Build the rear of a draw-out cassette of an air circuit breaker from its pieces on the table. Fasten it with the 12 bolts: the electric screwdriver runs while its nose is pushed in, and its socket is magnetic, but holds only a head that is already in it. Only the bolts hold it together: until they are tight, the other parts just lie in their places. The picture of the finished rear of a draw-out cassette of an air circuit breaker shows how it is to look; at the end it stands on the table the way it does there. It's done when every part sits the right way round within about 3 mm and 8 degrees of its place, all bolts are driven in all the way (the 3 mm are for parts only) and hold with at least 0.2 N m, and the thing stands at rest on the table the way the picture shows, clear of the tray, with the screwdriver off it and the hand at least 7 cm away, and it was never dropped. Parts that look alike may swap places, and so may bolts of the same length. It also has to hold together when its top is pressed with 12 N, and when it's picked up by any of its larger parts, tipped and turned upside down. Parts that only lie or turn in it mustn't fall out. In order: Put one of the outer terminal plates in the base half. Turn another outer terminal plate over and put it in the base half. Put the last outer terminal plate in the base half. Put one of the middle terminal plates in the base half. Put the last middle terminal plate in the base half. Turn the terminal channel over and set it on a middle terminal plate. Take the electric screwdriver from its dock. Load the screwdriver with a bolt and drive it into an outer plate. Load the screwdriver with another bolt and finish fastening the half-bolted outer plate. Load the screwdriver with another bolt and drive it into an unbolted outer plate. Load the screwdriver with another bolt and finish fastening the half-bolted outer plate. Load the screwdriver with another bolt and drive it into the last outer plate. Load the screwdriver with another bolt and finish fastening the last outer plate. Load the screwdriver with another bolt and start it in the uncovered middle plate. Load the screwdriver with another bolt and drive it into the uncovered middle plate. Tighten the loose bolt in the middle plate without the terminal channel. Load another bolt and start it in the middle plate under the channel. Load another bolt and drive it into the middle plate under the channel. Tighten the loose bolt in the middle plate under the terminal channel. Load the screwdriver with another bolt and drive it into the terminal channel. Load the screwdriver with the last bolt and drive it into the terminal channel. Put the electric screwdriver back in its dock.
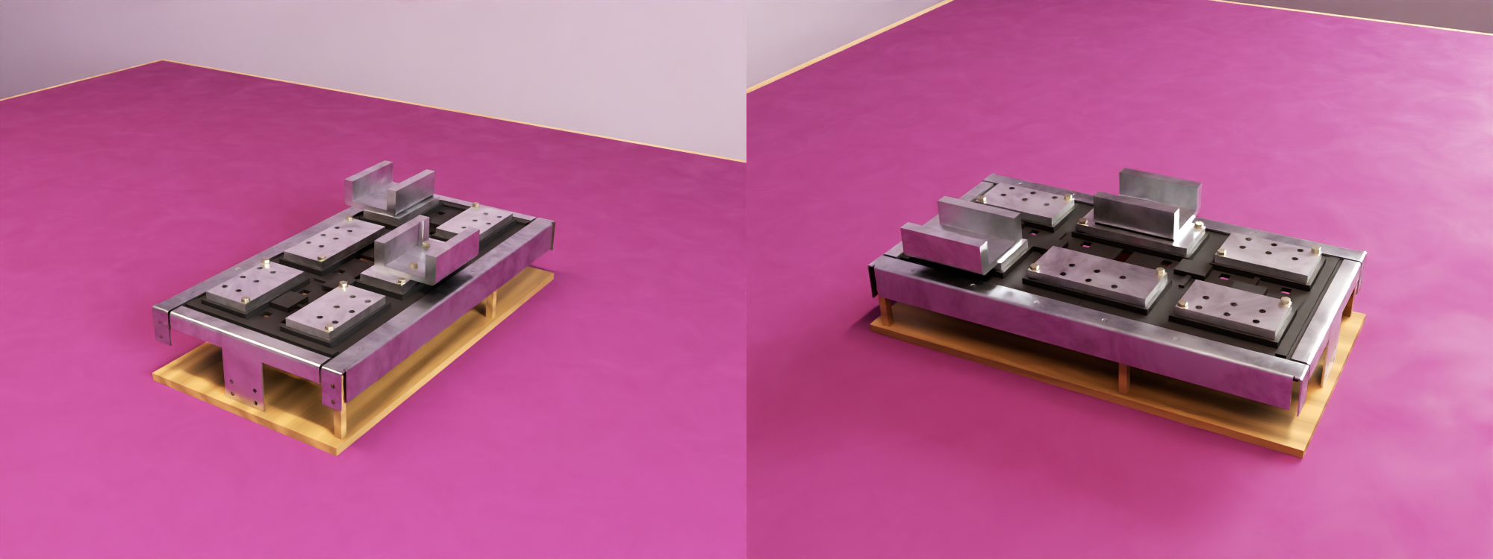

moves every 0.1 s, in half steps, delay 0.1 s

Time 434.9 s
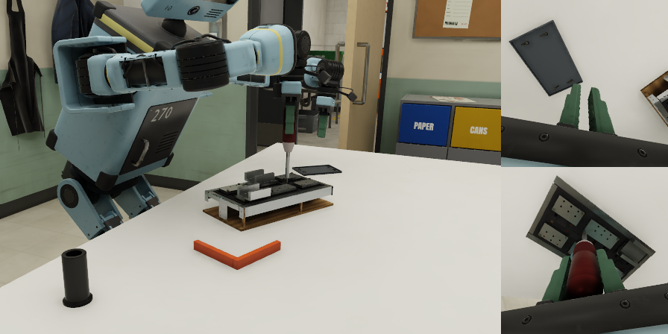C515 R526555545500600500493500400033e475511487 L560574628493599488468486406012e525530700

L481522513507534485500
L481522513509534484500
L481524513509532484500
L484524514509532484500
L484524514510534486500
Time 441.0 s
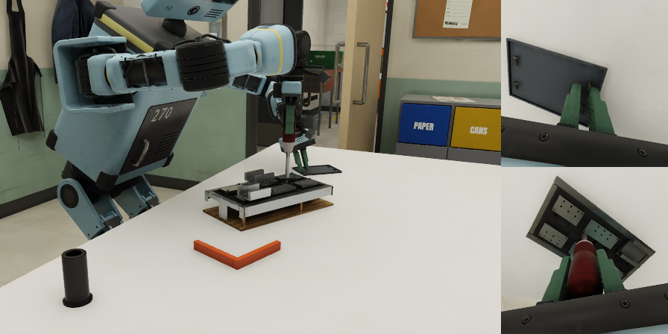C515 R526555545500600500493500400033e475511487 L548604635528596509409529469012e519539705

R500502500 L498508501494500524500
R499504498 L498508501491500529500
L498508501491500529500
R498502501 L497504499492500524500
R499502503 L497502499493500517500
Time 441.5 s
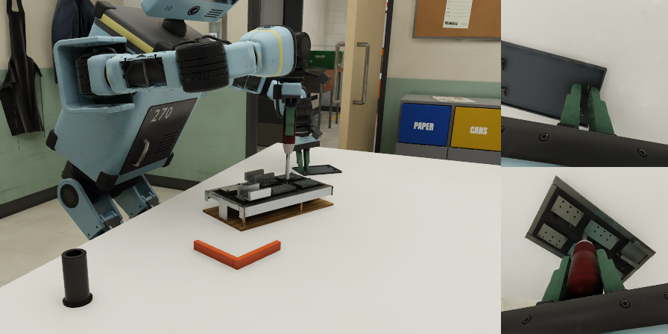C515 R526556545500600500493500400033e475512487 L548605635509600503406510468012e519538706

R498502501 L497502499497500510500
L497500499499500504500
hold
R500498500
hold
hold
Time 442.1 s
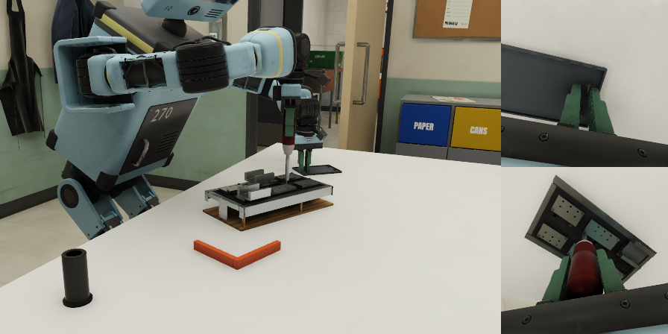C515 R526557545500600500493500400033e475512487 L548606635501600500405501467012e519538705

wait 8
L497500499500500500495
R500502500 L498498501
R500506500
R500508500
R500506500 L502500499
R502502499 L503500497
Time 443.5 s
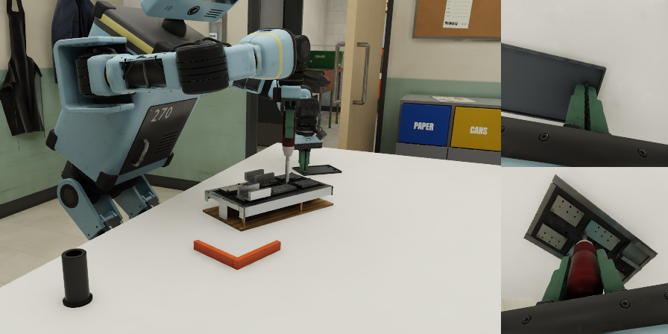C515 R526558545500600500493500400033e475513487 L548606635501600500405501468003e519538706

L502500495
R503502501 L502500495
R501502504 L501502497
R497502503 L502504499
L500504500500500500495e502494499
